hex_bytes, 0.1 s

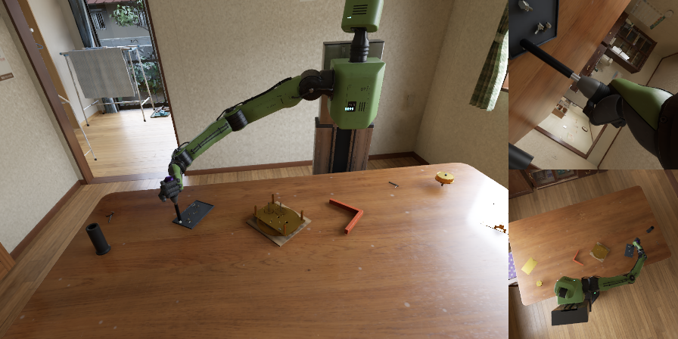R -368 520 737, -65 5 -76, 76 4 -65, 0, tips 35 64 102, 20 37 68, 6 36 68, -9 33 62. Base. Camera 1440, -3 51 86, 100 6 0

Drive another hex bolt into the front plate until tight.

80380281481280B7F8FFF800800800800800800800800800800800800800800800
